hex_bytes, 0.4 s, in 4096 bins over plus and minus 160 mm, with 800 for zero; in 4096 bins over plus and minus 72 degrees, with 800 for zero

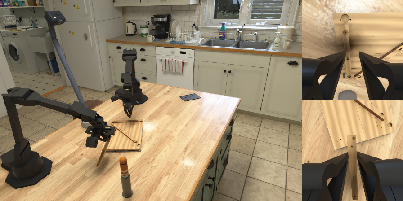R -264 681 933, 16 94 31, 96 -8 -25, 14. L -174 701 1234, -3 100 -6, -10 -6 -99, 27. Camera 784, -2 44 90, 100 5 0

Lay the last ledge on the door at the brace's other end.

CB17E07D577893A415D819FCA8D4A964F6D48CE983
